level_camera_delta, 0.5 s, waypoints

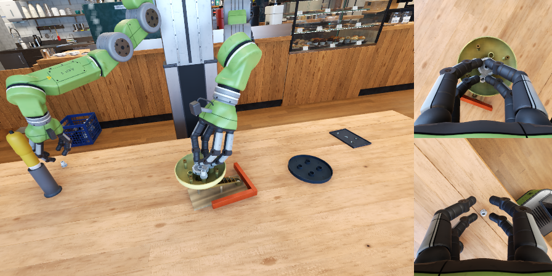R -580 382 567, -26 95 16, 52 0 85, 23, tips 19 -19 147, 18 19 147, -18 19 146, -18 -19 147. L -26 304 383, -36 89 -28, -61 0 79, 3, tips 18 11 145, 18 -8 144, -18 -12 145, -18 12 145. Base. Camera 437, -4 53 85, 100 7 0

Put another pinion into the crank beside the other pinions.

R500500500500500500501t500501500i500499500m500499500r500501500 L500500500500500500514t500506502i500491503m500496501r500504501 B500500500
